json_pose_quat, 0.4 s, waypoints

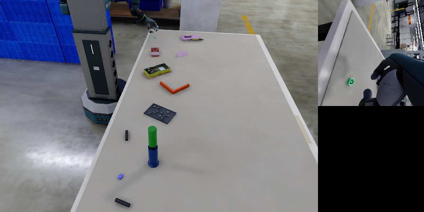R 145 -456 808, -38 -48 -79, 78 -62 0, 15, tips 17 26 107, 17 68 108, 7 44 74. Base. Camera -1634 -730 1551, 74 10 -66, 13 -99 0
{"arm": {"position": [0.145, -0.456, 0.808], "rotation": [0.139, 0.853, 0.411, -0.289], "gripper": 0.015, "thumb": [0.017, 0.026, 0.107], "index": [0.017, 0.068, 0.108], "middle": [0.007, 0.044, 0.074]}, "base": [0.000, 0.000, 0.000]}

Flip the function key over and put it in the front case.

{"arm": {"position": [0.144, -0.455, 0.763], "rotation": [0.142, 0.851, 0.412, -0.292], "gripper": 0.014, "thumb": [0.017, 0.027, 0.106]}}
